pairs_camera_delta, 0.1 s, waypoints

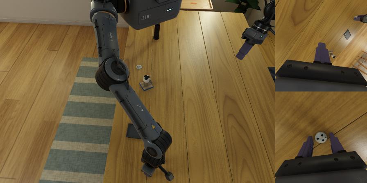R 61 356 849, 1 59 81, -54 68 -49, 50. L 466 -162 835, -31 75 58, -83 9 -55, 0. Base. Camera 918, 0 -58 -81

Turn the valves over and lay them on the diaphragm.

R: position x=+1 y=+3 z=+5 rotation rx=-0.1 ry=+0.0 rz=-0.1 grip=-1 | L: position x=+0 y=+1 z=+0 | base forward=+0 left=+0 turn_left=+0.0
